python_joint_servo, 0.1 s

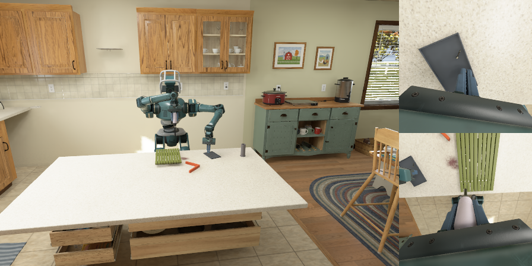R joints 111 9 -83 80 -71 103 -116, 437 15 1075, 1 0 -100, 18 -98 1, 33. L joints 98 47 -119 84 -80 66 -161, 517 294 799, 1 -4 -100, -25 -97 3, 2. Torso joints 322. Base. Camera 2499 -86 1568, -95 14 -29, 15 99 0
right.servo_j([1.933, 0.163, -1.449, 1.396, -1.244, 1.803, -2.028])
right.gripper.move(0.033)
left.servo_j([1.710, 0.815, -2.076, 1.471, -1.399, 1.149, -2.806])
left.gripper.move(0.002)
torso.move(0.322)
base.move(0.000, 0.000, 0.000)

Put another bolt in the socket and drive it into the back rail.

right.servo_j([1.935, 0.162, -1.448, 1.394, -1.243, 1.805, -2.029])
right.gripper.move(0.001)
left.servo_j([1.705, 0.884, -2.028, 1.560, -1.338, 1.073, -2.593])
left.gripper.move(0.000)
